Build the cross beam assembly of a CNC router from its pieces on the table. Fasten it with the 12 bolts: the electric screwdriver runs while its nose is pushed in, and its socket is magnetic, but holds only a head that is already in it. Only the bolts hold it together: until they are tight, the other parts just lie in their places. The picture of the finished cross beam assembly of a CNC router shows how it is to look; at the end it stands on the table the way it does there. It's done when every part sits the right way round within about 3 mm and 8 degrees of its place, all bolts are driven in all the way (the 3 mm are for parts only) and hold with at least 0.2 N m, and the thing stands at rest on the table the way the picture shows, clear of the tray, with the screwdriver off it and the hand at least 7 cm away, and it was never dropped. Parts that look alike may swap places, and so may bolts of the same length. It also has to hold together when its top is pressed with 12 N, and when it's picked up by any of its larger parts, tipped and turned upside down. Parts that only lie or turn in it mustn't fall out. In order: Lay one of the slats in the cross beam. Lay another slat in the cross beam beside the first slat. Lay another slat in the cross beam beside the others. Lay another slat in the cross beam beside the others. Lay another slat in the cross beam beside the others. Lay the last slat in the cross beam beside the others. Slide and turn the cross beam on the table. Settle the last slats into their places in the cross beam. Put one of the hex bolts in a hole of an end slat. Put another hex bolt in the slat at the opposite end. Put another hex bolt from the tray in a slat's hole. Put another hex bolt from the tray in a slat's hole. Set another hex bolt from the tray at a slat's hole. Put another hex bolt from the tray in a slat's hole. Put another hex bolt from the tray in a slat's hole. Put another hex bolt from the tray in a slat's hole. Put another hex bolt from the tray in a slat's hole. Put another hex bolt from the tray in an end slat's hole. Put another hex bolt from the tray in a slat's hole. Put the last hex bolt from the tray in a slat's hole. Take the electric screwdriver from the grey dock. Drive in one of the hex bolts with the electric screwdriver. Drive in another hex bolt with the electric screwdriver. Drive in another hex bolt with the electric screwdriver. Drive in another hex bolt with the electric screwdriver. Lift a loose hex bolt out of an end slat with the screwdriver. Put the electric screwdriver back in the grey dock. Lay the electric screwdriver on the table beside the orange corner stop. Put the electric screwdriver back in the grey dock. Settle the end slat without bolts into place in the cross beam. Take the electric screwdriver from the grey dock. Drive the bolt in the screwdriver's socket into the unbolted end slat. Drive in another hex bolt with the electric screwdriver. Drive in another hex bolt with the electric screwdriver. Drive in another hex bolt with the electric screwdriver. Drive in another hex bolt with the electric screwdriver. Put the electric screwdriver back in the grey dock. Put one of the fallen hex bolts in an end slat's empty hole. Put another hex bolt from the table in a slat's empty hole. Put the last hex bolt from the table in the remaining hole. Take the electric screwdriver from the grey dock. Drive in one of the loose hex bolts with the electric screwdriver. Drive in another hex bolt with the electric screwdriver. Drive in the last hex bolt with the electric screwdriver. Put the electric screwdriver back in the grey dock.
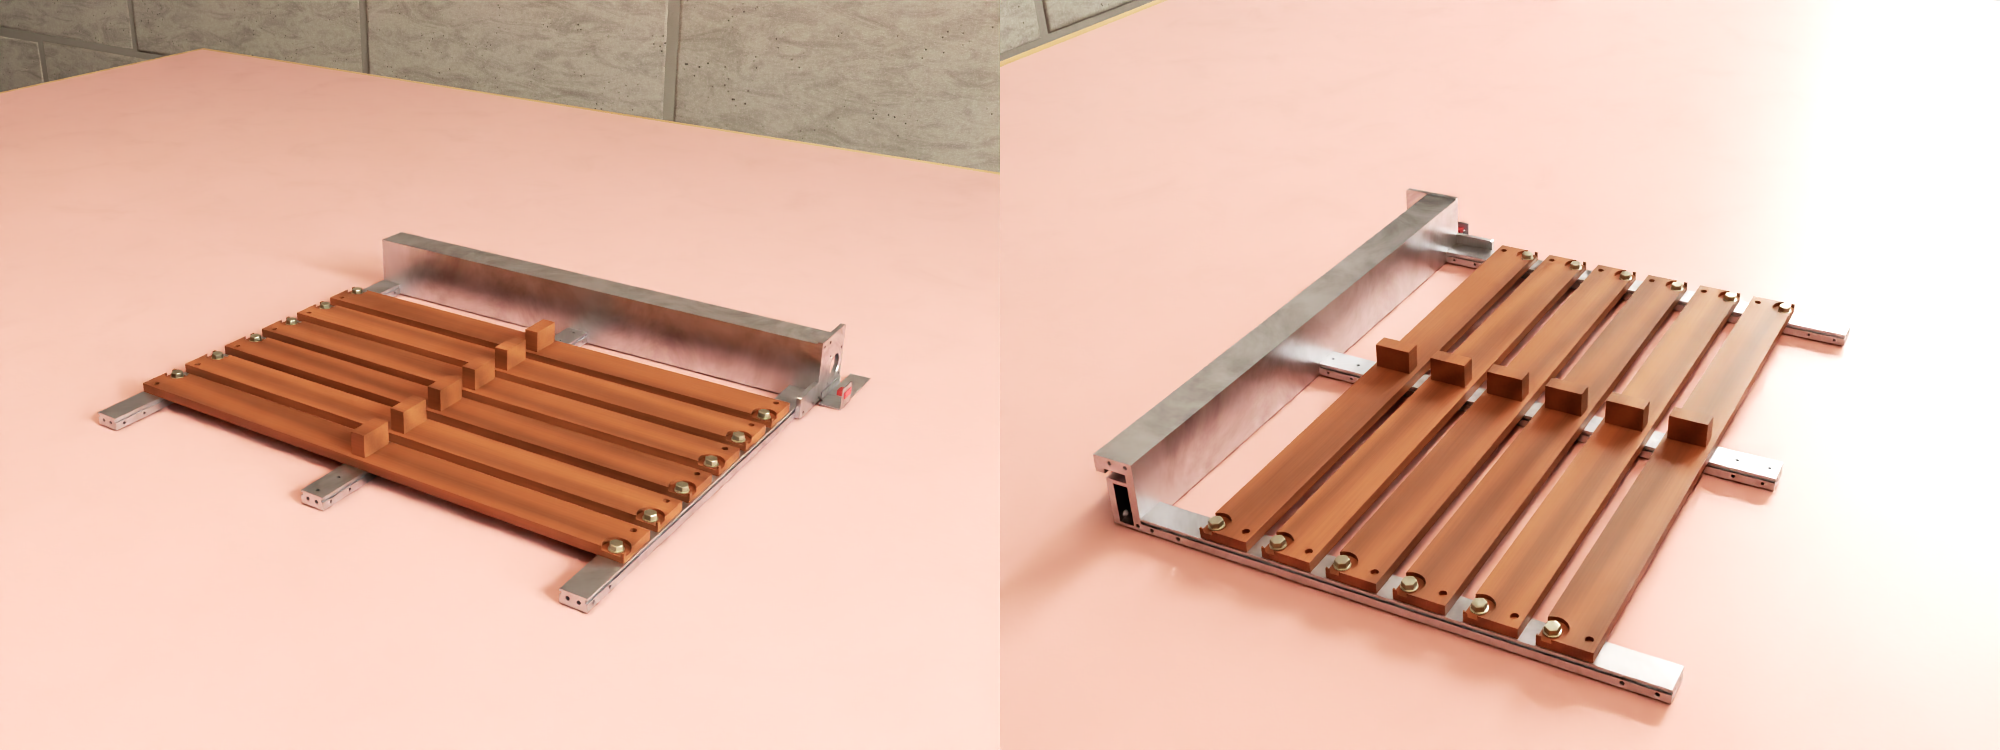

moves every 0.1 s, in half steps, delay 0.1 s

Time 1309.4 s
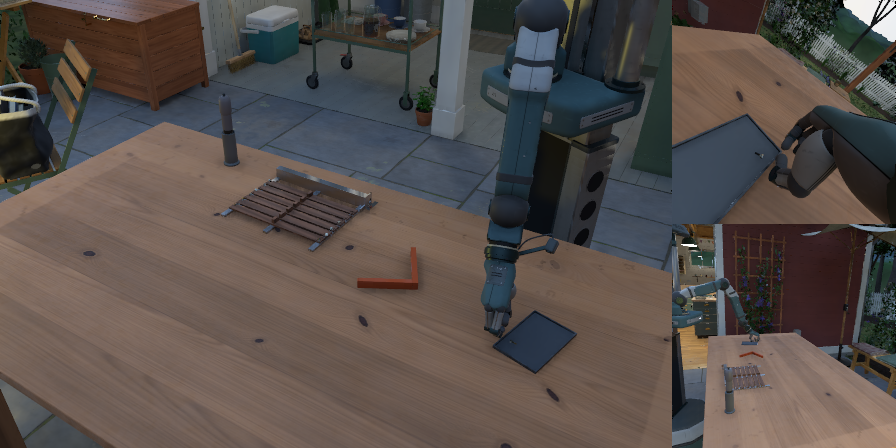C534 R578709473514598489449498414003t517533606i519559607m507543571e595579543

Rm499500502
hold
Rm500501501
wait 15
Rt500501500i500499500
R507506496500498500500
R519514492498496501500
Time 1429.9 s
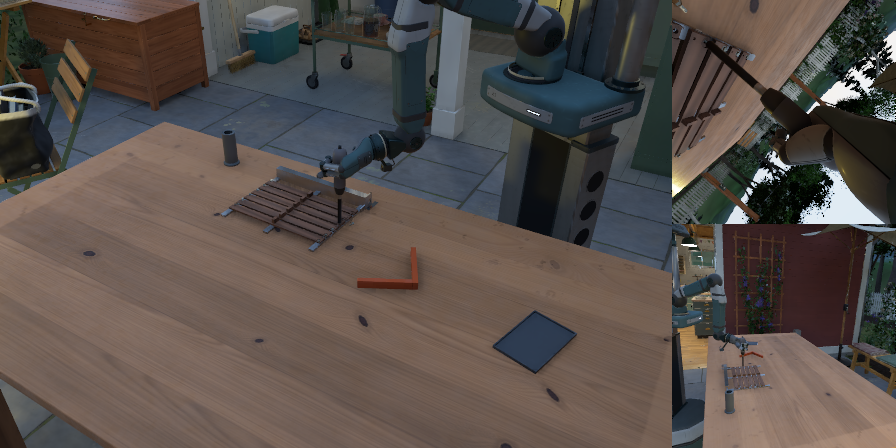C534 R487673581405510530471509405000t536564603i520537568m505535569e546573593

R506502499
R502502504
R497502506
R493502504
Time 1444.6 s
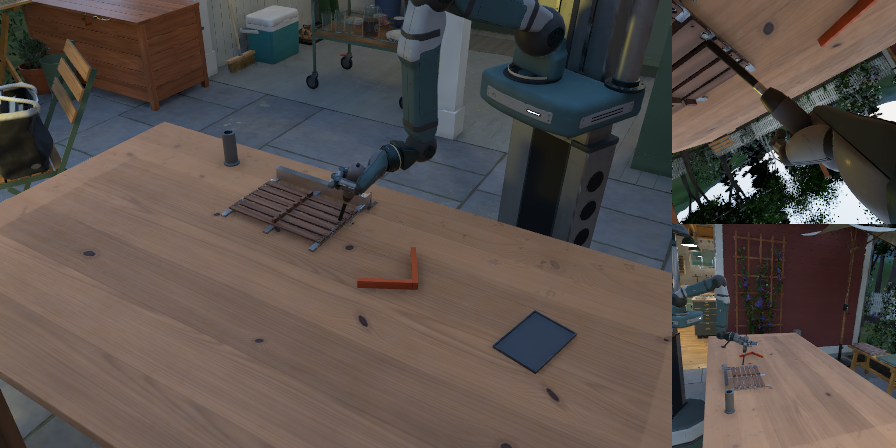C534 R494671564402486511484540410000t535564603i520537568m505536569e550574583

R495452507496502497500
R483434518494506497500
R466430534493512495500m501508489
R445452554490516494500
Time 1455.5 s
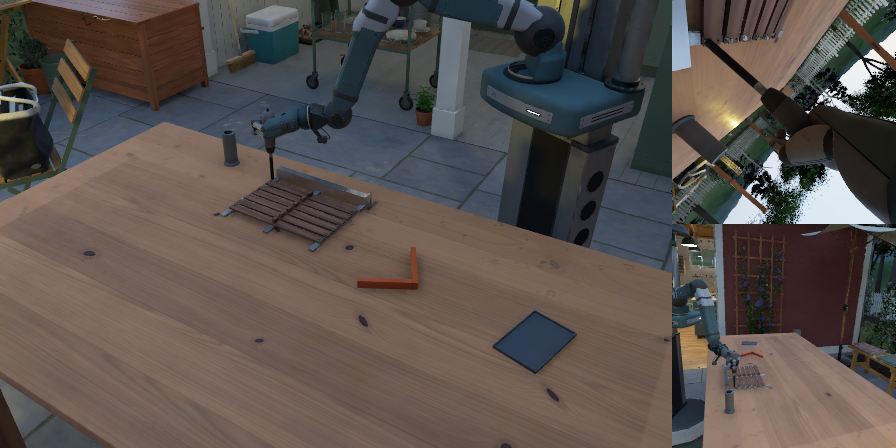C534 R444673640425508566435508425000t535564603i520537568m505536569e539582625

R500504500500500500500i501508489
hold
hold
R500504500
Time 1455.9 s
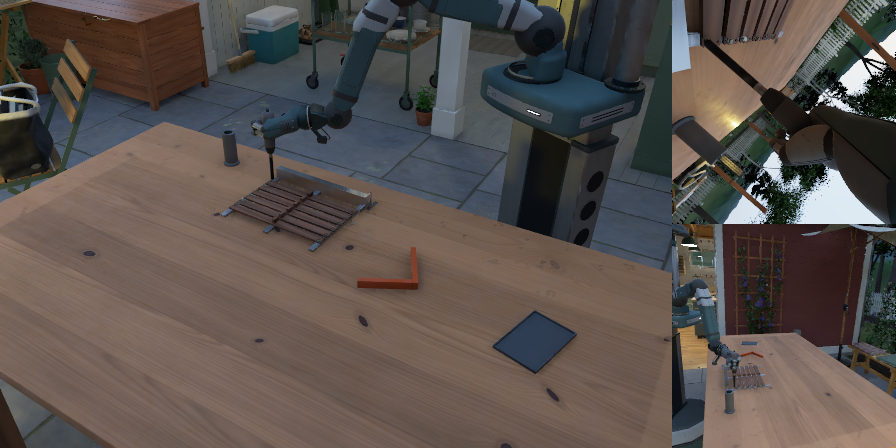C534 R444673640425509566435509424000t535564603i520537568m505536569e539582625

hold
hold
hold
hold
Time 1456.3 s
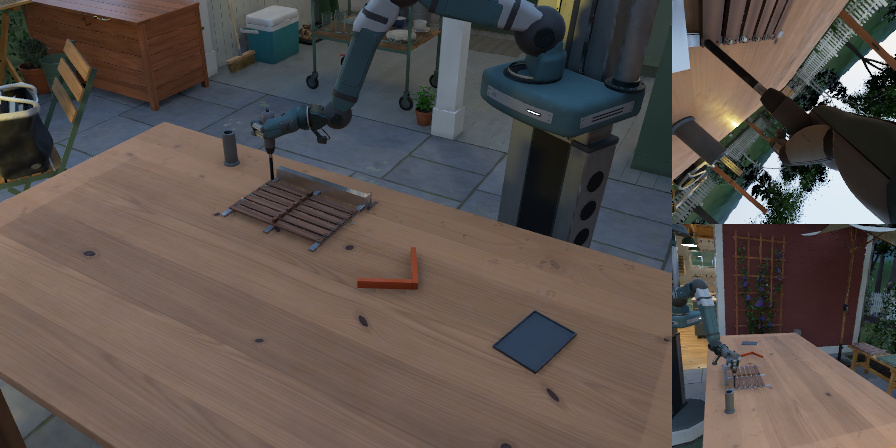C534 R444673640425509565435509424000t535564603i520537568m505536569e539582625

hold
hold
R500502504
R500500509
R498500508
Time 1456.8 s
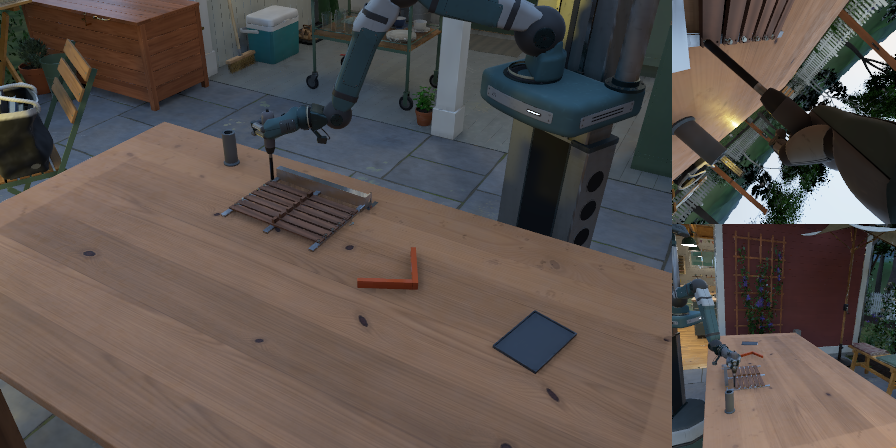C534 R444673640425509566435509424000t535564603i520537568m505536569e539582625

R492502507
R489502501
R493502495
R498500492
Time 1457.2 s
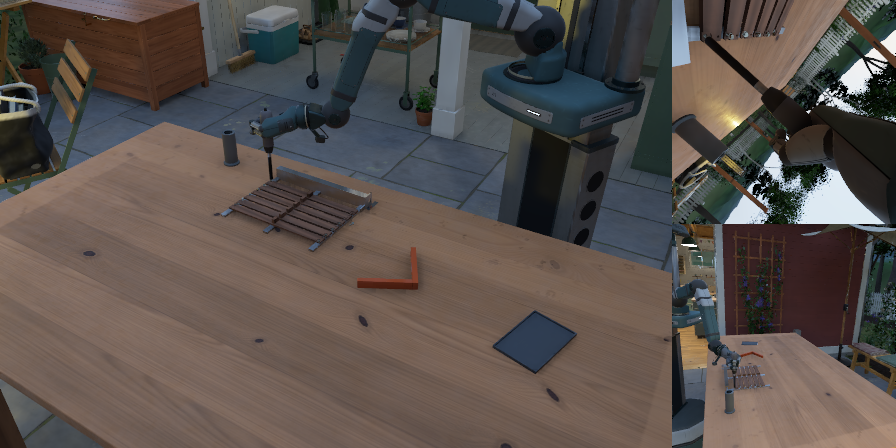C534 R442673641425509566435508425000t535564603i520537568m505536569e538582625

R502500492501498502500
R506500494
R509500500
R506500506m501508489
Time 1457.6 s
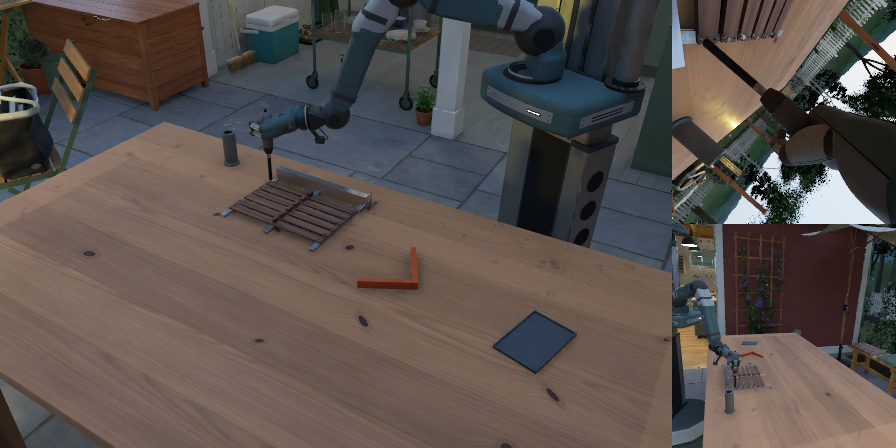C534 R443673639425508565435509424000t535564603i520537568m505536569e538582624

R502502508500502500500
R497502506
R494502501499500498500
R497502499
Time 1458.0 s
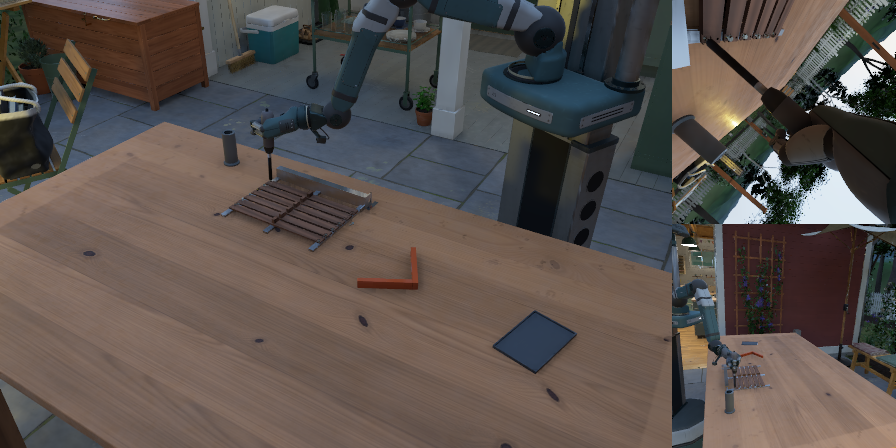C534 R443673640425508566435508425000t535564603i520537568m506536569e538582625

R502500499
R504502498
R502502499
hold
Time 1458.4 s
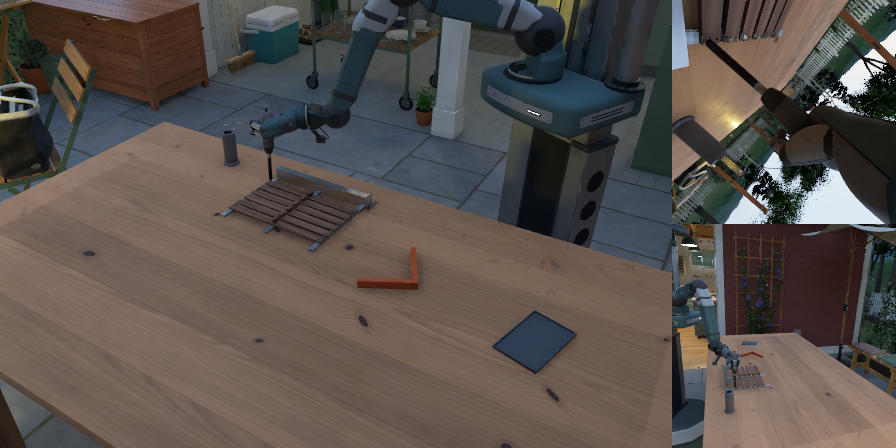C534 R443673640425509566435509425000t535564603i520537568m506536569e539582625

hold
hold
hold
hold
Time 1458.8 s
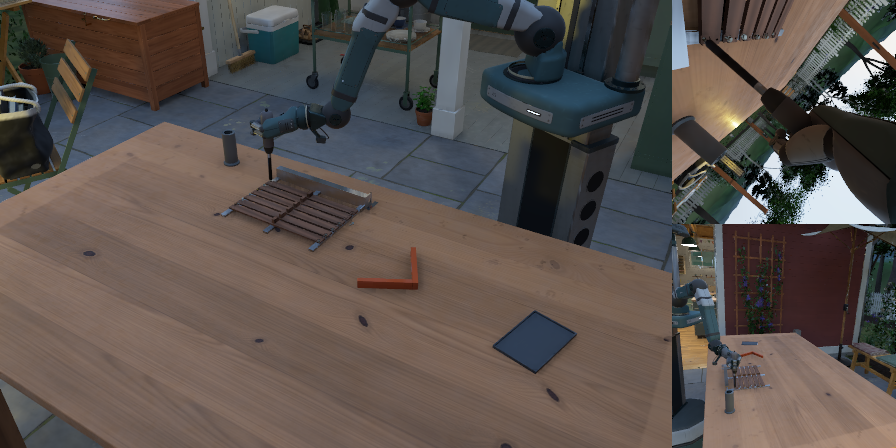C534 R443673640425509566435509425000t535564603i520537568m506536569e539582625

hold
hold
hold
Rm500508489
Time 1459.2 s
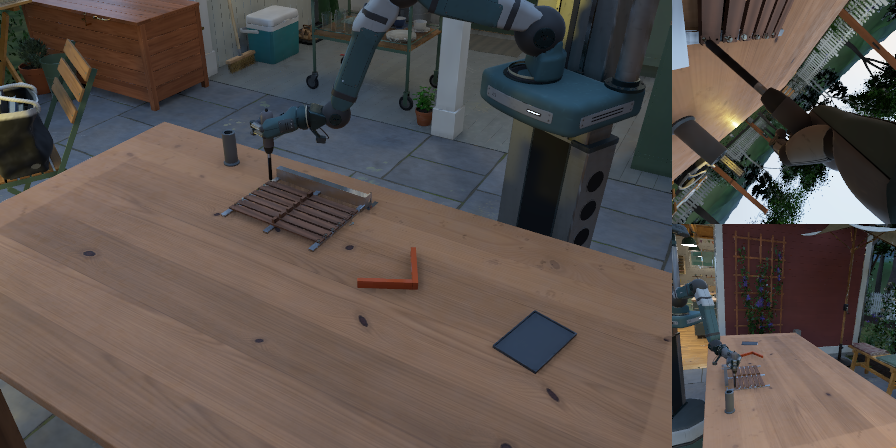C534 R443673640425509566435509425000t535564603i520537568m506536569e539582625

R500500500
R500498500
R500494500
R500490500
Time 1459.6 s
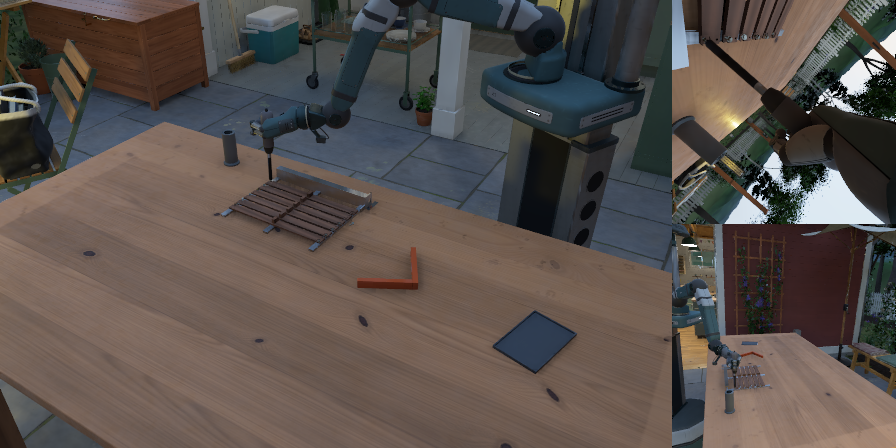C534 R443673640425509566435509425000t535564603i520537568m505536569e539582625

R500484500
R500484500
R500488500
hold
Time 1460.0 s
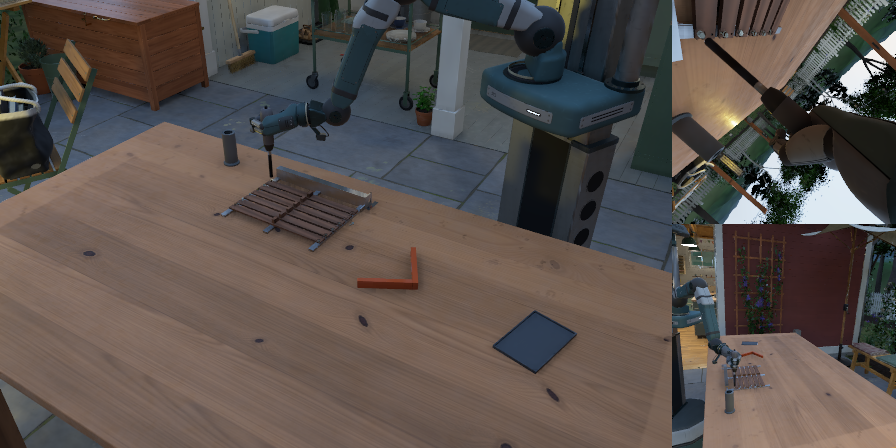C534 R443671640425509566435509425000t535564603i520537568m505536569e539580625

R500496500
hold
hold
hold
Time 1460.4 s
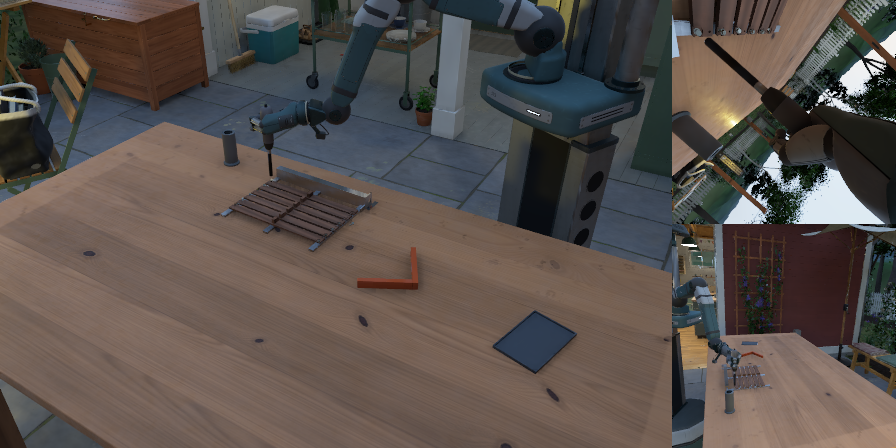C534 R443670640425508566435509425000t535564603i520537568m505536569e539579625

R501496502
R505488509500502500500
R511486517
R515494524498504501500
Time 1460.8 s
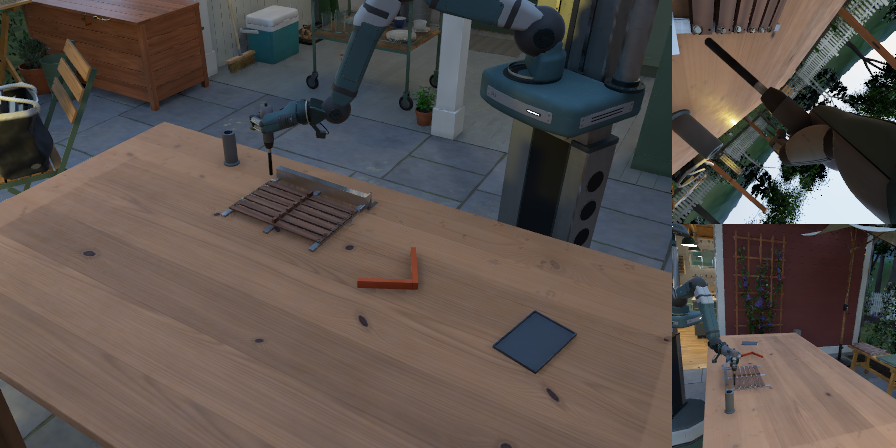C534 R443669641425508566435509425000t535564603i520537568m505536569e540578625

R515504524498504501500
R509512518
R505512509499502498500
R502506504
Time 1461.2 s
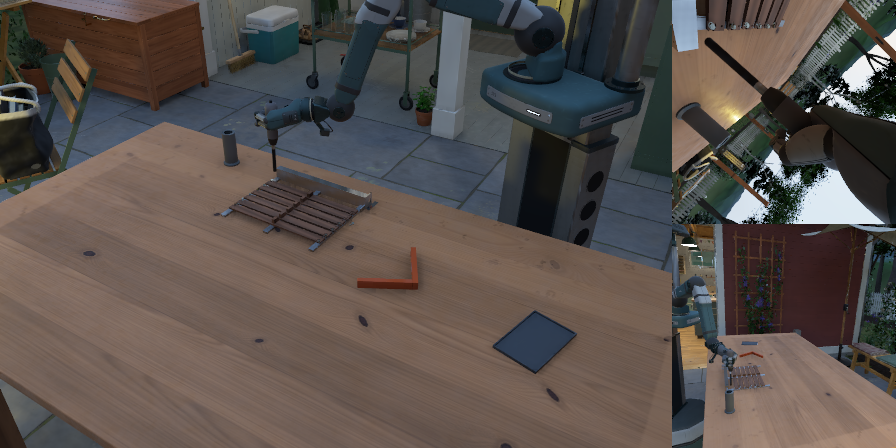C534 R446669645427508568433508427000t535564603i520537568m505536569e540578627

hold
R501498502500500500500
hold
hold
hold
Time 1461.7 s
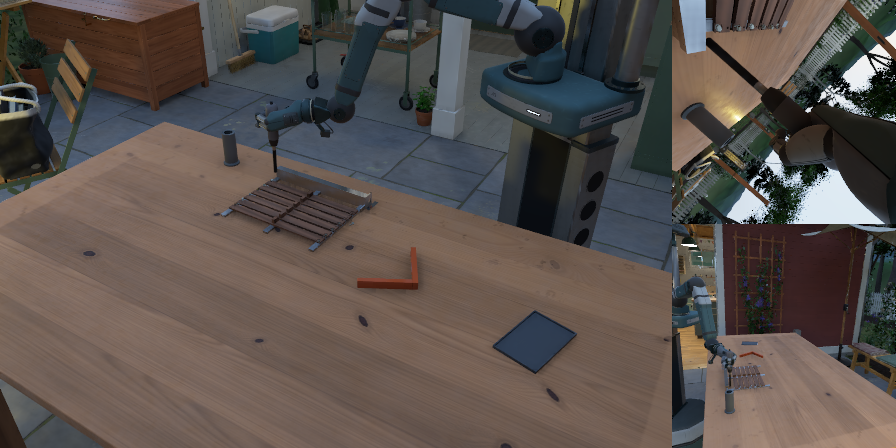C534 R446670646427507568432508427000t535564603i520537568m505536569e540579628

hold
hold
hold
hold
Ri500508490
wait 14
R501500497
R496504488499498498500
R492510481
R494512485500498500500
R500510491
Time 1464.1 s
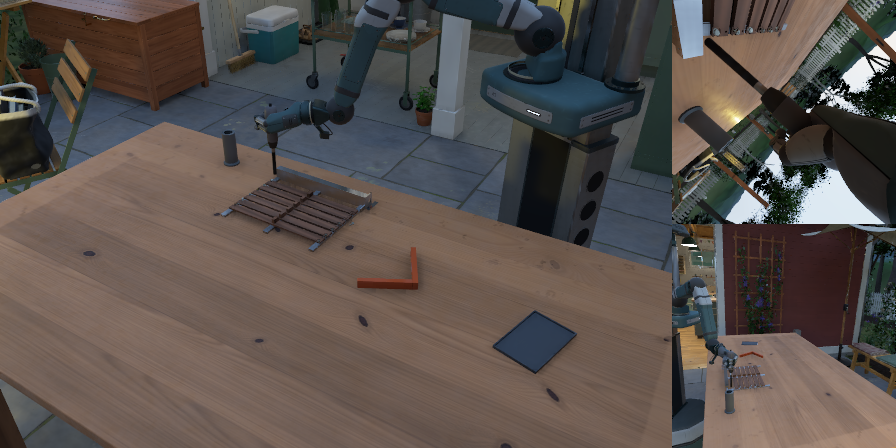C534 R445671644426508567433509426000t535564603i520538568m505536569e539580627

R502508495
R501504497
R498502496
R497498495497500499500
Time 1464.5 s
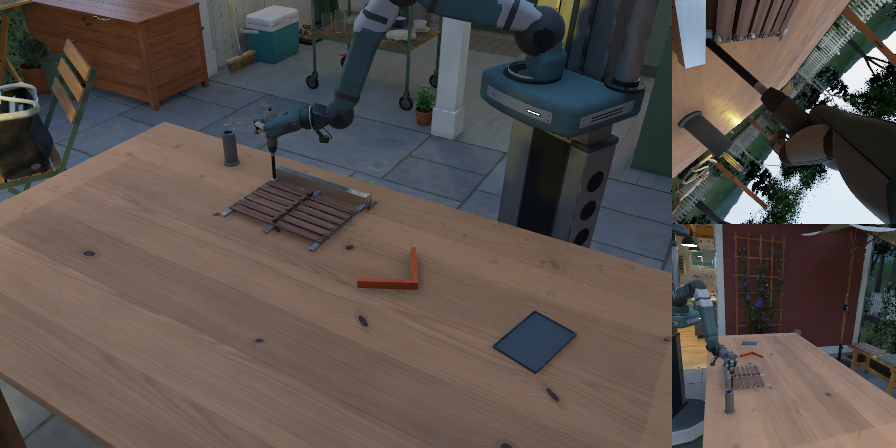C534 R445673643426507567434509426000t535564603i520538568m505536569e539582626

R497498495
R497496495500498500500i501508489
R495496496
R495496496
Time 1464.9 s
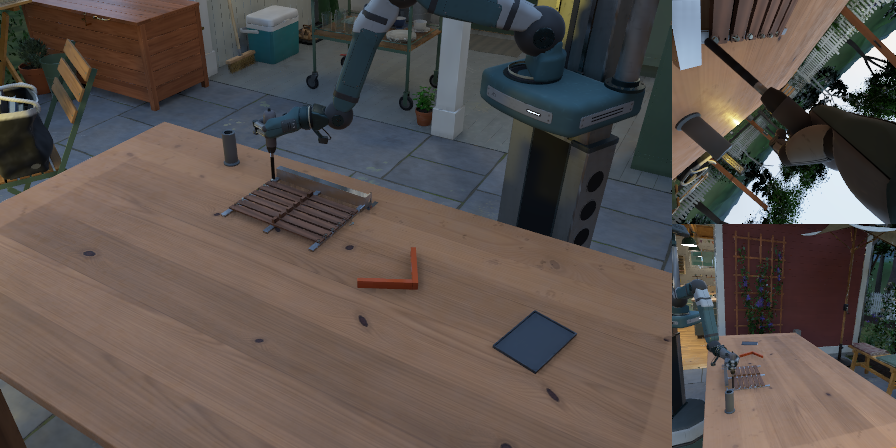C534 R444673642426507566434508425000t535564603i520538568m505536569e538582626

R498498496
R500498496
hold
hold
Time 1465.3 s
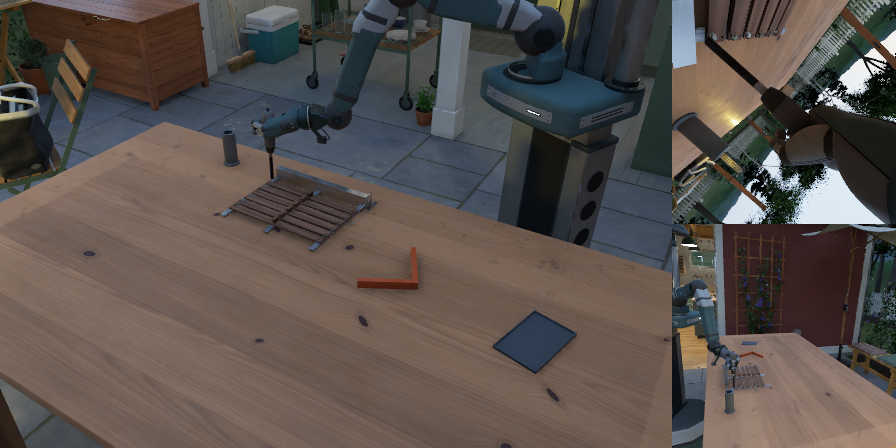C534 R444673641425507566434508425000t535564603i520538568m505536569e538582625

R501496502
R502492504
R504488503
R505488504
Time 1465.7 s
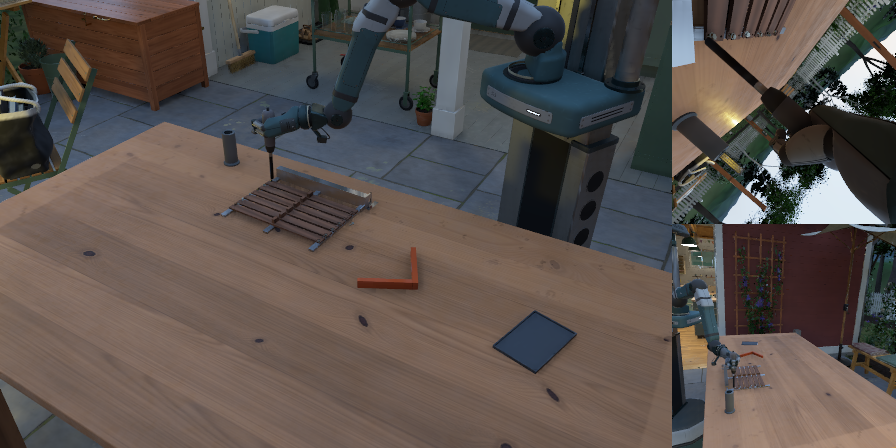C534 R444672642425507566434508425000t535564603i520538568m505536569e539582625

R505490513499502498500
R508494519499504498500
R508494519
R506494515
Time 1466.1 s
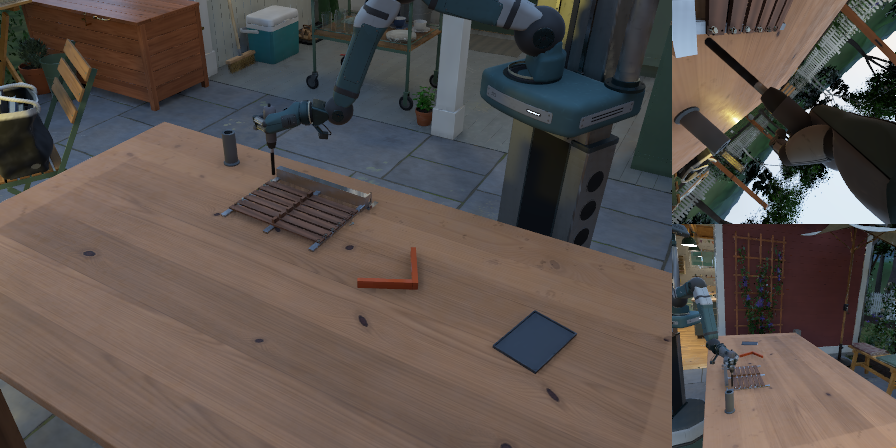C534 R445671644426508567433509426000t535564603i520538568m505536569e539580627

R505496509500502500500
Rm500509490
hold
hold
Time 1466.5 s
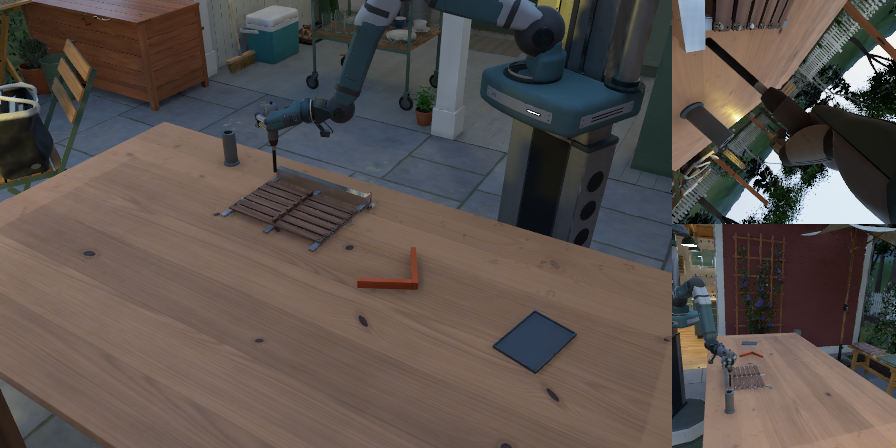C534 R446670646427507568432509427000t535564603i520538568m505536569e540579627

R500498500
Rm500508489
Ri500508490
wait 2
R500498500497500499500
hold
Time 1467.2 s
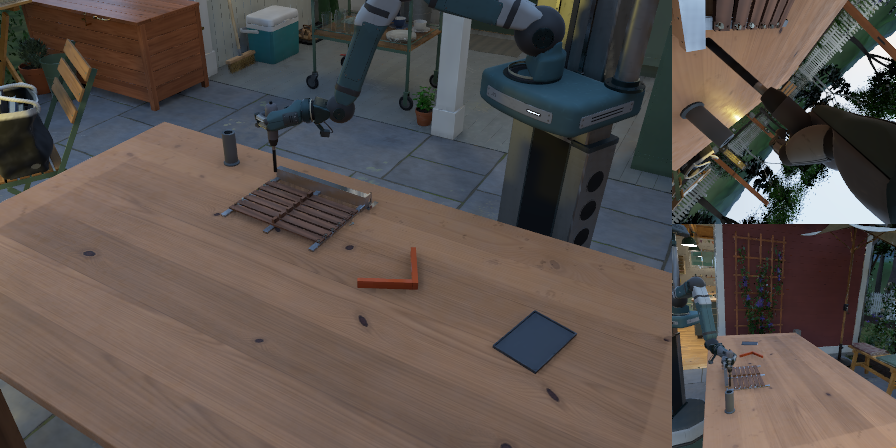C534 R446670646427507568432508427000t535564603i520538568m505536569e540579628

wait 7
Ri501508489m501508488
hold
hold
hold
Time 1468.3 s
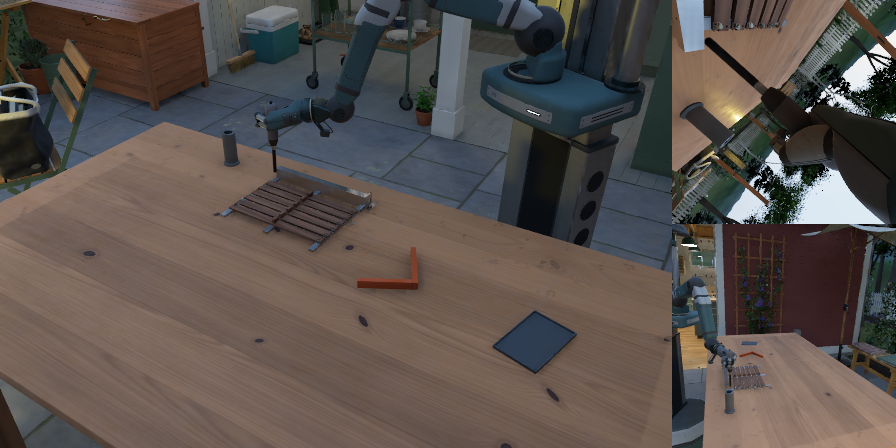C534 R446670646427508568432508427000t535564603i520538568m506536569e540579628

R500500496
R494502485500498500500
R490502473500496500500
R489502472499496498500
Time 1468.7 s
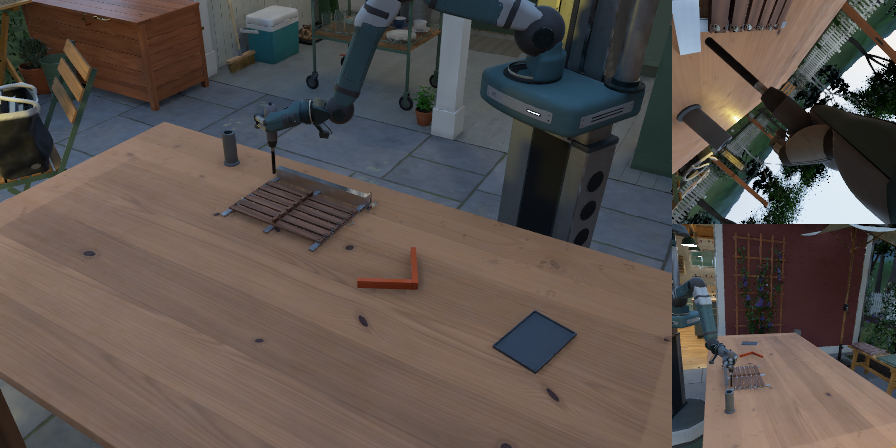C534 R445670644426507567433508426000t535564603i520538568m506536569e540580627

R491504475499496498500m500508489
R495508482
R497508490
R498506496
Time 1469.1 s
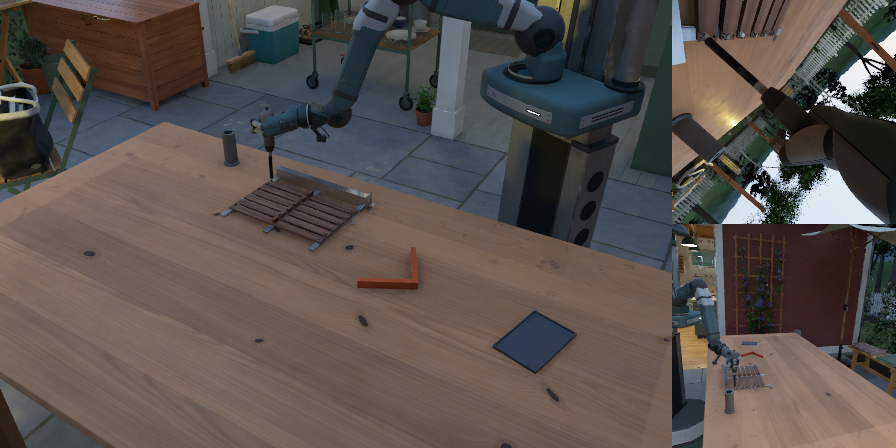C534 R443672640425508565435508424000t535564603i520538568m506536569e539581625

R500504500
R502504499i500508489
hold
hold
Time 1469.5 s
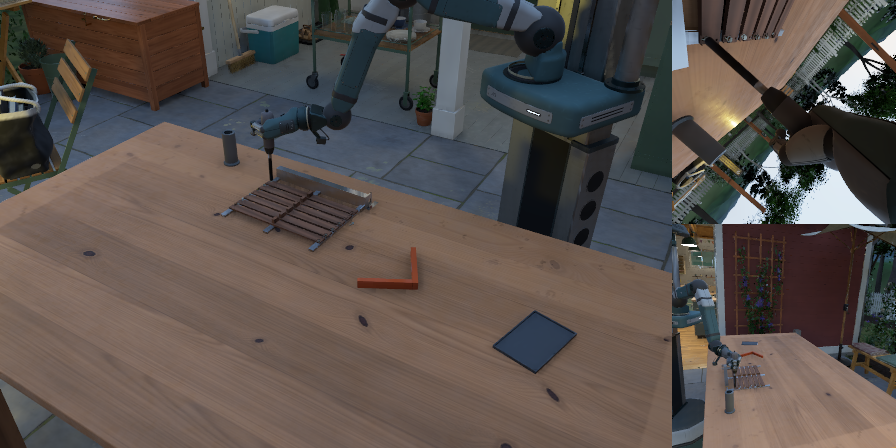C534 R443673640425508565435508424000t535564603i520538568m506536569e538582625

hold
R500500500
hold
hold
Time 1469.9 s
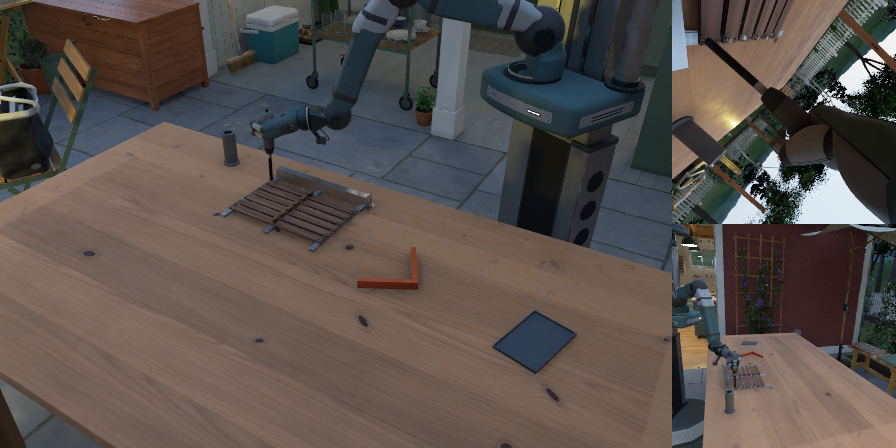C534 R443673640425508565435508424000t535564603i520538568m505536569e538582625

hold
hold
R502500499500500500500
hold
hold
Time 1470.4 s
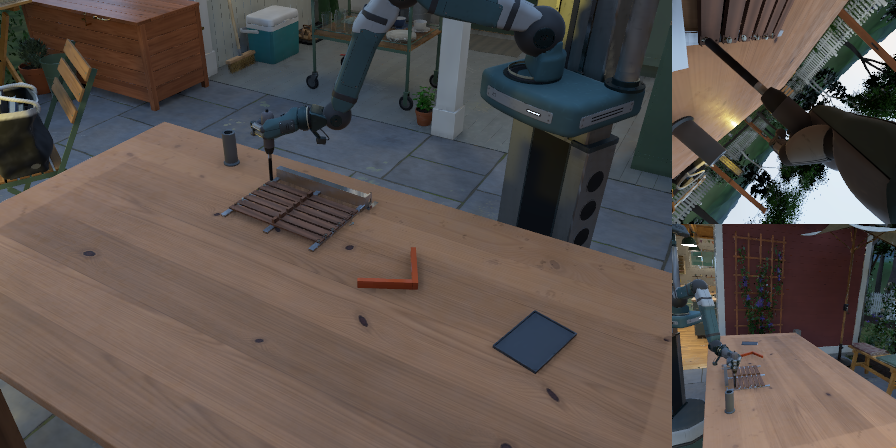C534 R443673640425508565435508424000t535564603i520538568m505536569e538582625

R502500504
R502500508
R499500510500502500500
R495498507
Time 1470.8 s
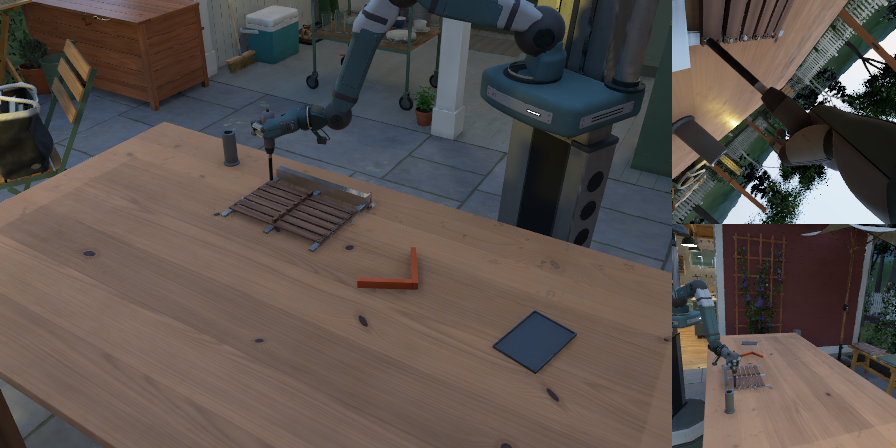C534 R444673640425508566435508425000t535564603i520538568m506536569e538582625

R491498500
R491498496500498500500
R494498489
R501500488
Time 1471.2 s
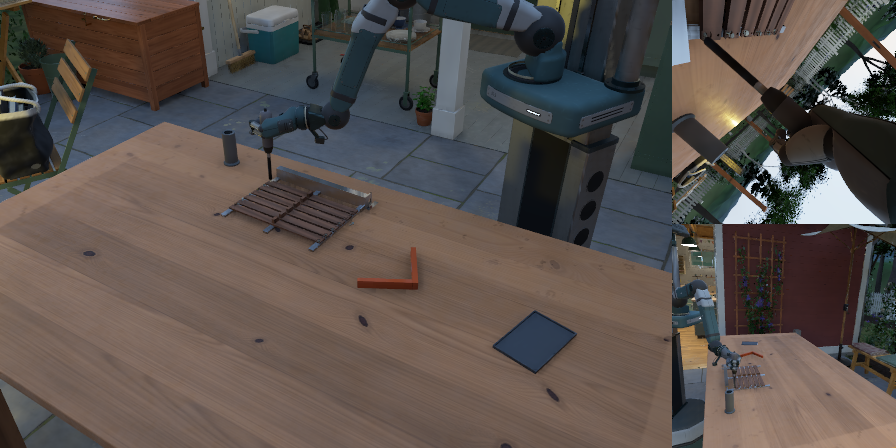C534 R442673641425508566435508425000t535564603i520538568m505536569e538583625

R507500492
R510500497i501508490
R506498503
R501498506
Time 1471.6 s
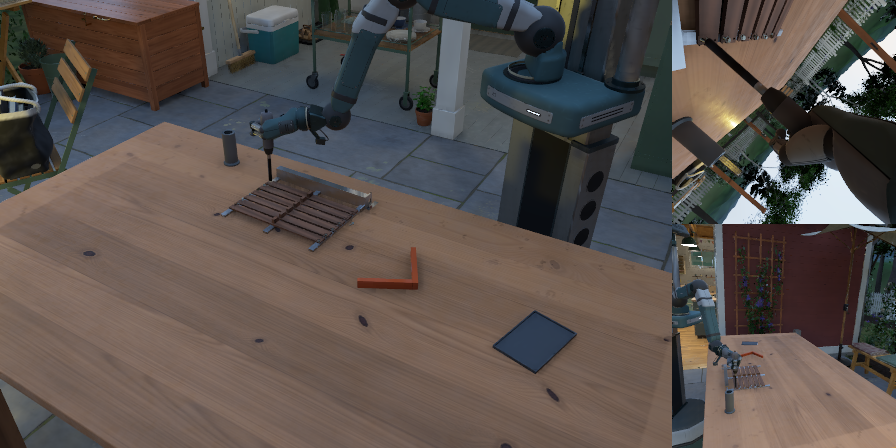C534 R443673639425508565435508424000t535564603i520538568m505536569e538583624

R496498505
R494498501
R499498498i500508490
hold
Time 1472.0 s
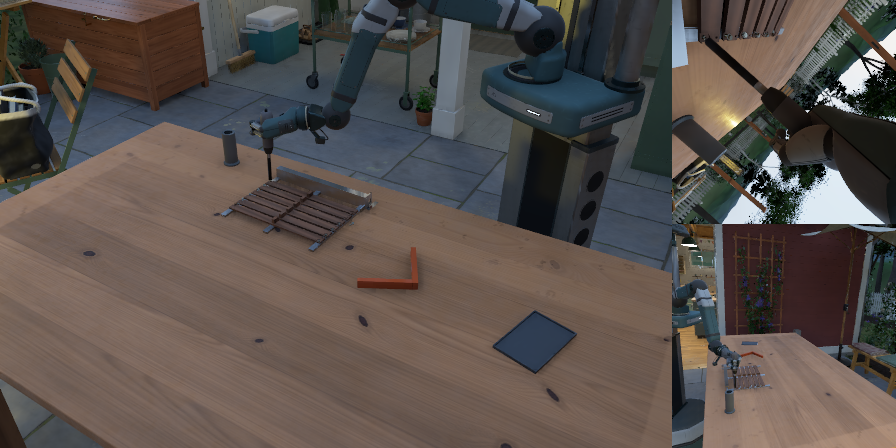C534 R442673640425508566435508425000t535564603i520538568m506536569e538583625

R502500499
hold
hold
hold
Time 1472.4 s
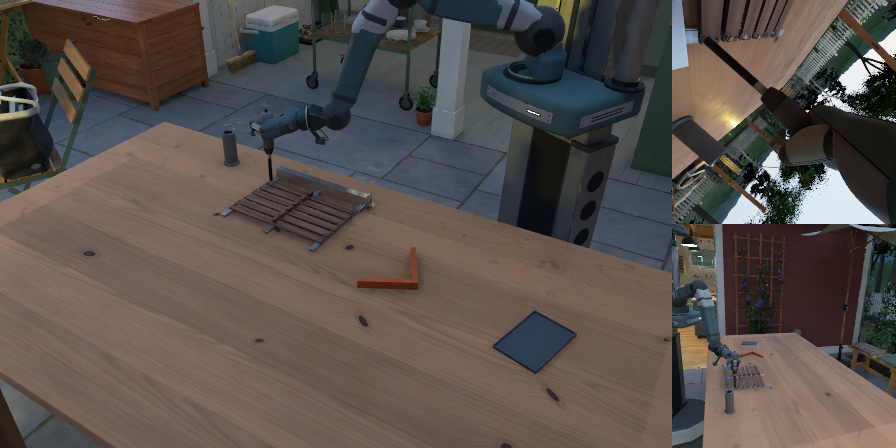C534 R443673640425508566435508424000t535564603i520538568m505536569e538583625

hold
hold
hold
hold
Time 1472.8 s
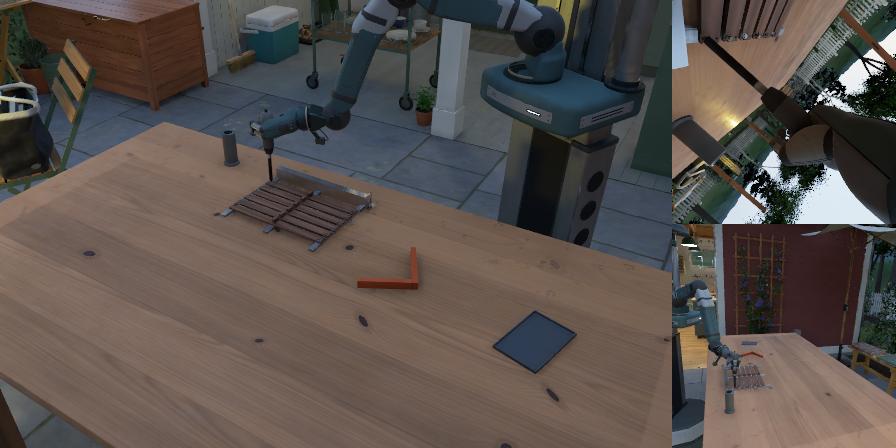C534 R443673640425508566435508424000t535564603i520538568m505536569e538583625

Rm500508490
hold
hold
hold
R500500500
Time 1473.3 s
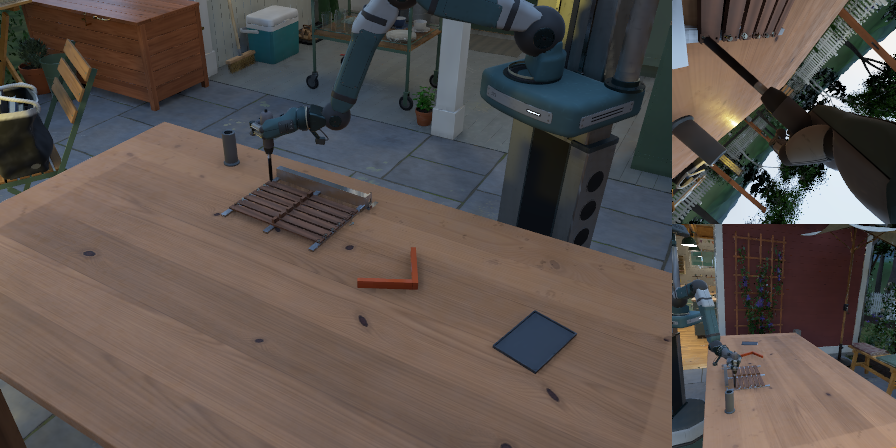C534 R443673640425508566435508424000t535564603i520538568m505536569e538583625

hold
hold
R502502499
hold
R500504500
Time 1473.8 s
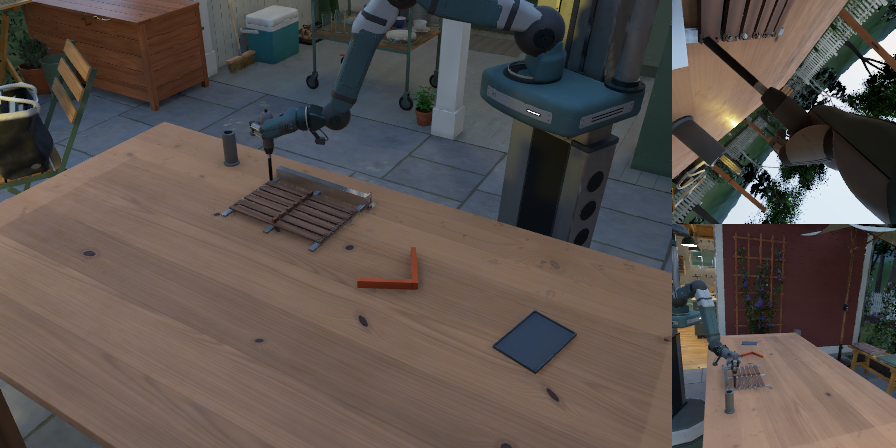C534 R443673640425508566435508424000t535564603i520538568m505536569e538583625

R500500500
hold
hold
hold
